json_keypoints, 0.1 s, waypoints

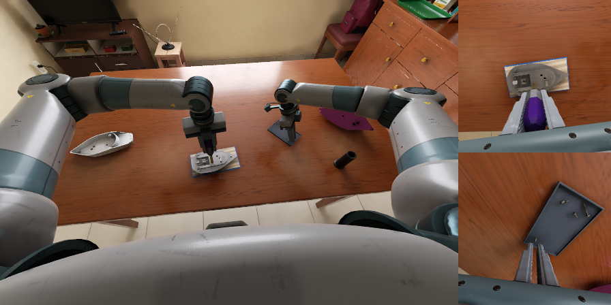R 554 -360 33, -22 -35 -91, 85 -53 0, 10. L 463 37 145, 0 0 -100, 13 -99 0, 29. Base. Camera 122 -8 689, 50 -5 -86, -9 -100 0
{"right": {"points": [579.5, -318.5, 142.6, 541.1, -352.4, 33.1, 566.2, -367.9, 33.1]}, "left": {"points": [463.3, 37.5, 265.1, 466.6, 13.0, 145.1, 460.4, 61.6, 145.1]}, "base": [0.0, 0.0, 0.000]}

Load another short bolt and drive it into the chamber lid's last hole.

{"right": {"points": [579.2, -320.0, 133.8, 540.9, -352.9, 23.9, 566.2, -368.6, 23.8]}, "left": {"points": [463.2, 38.1, 262.4, 466.1, 18.3, 142.5, 461.2, 57.0, 142.4]}, "base": [0.1, 0.5, 0.000]}
